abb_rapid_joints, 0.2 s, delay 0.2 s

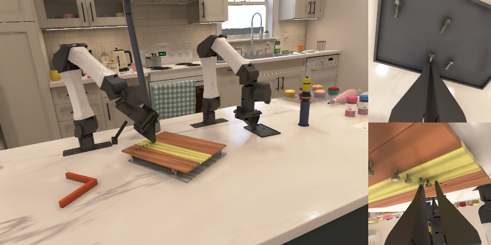R joints 36 -9 134 26 56 -46, 257 -67 53, -2 69 -73, -100 -3 0, 15. L joints -17 -2 131 52 87 -105, 288 405 15, 1 -5 -100, 100 3 0, 2. Camera 1169 -317 412, -88 38 -30, 41 91 -7
T_ROB_R: MoveAbsJ [36.4,-8.8,134.3,26.2,55.6,-46.2], vmax, fine, tool0;
T_ROB_R: g_MoveTo 14.6;
T_ROB_L: MoveAbsJ [-17.0,-2.0,130.9,51.6,87.2,-105.3], vmax, fine, tool0;
T_ROB_L: g_MoveTo 1.9;

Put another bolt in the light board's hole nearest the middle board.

T_ROB_R: g_MoveTo 11.0;
T_ROB_L: g_MoveTo 0.0;
